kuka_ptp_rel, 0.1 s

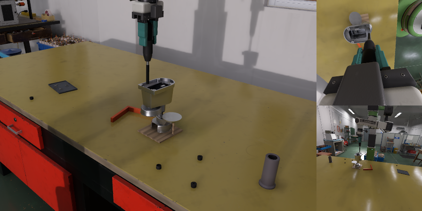R joints -39 82 90 136 -85 -96 -7, 576 -118 1118, 0 1 -100, -100 -1 0, 33. Torso joints 564. Base. Camera -126 -796 1346, 67 60 -43, 67 -74 2

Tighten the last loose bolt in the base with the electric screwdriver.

PTP_REL {A1 1.32, A2 -0.18, A3 -0.14, A4 -0.41, A5 0.24, A6 -0.05, A7 -1.90}
GRIP(0.4)
